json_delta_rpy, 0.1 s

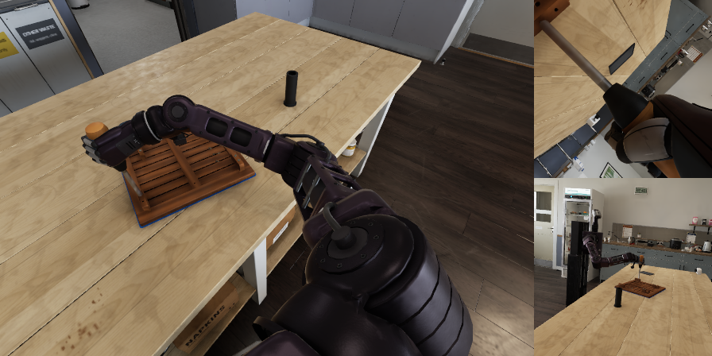R 613 -132 945, 93 33 -13, -36 91 -21, 0, tips 31 50 88, 17 30 68, 5 25 65, -7 21 62, -18 22 63. Base. Head -51 50. Camera 99 -62 1300, 41 -50 -77, -77 -63 0

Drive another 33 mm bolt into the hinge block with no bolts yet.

{}
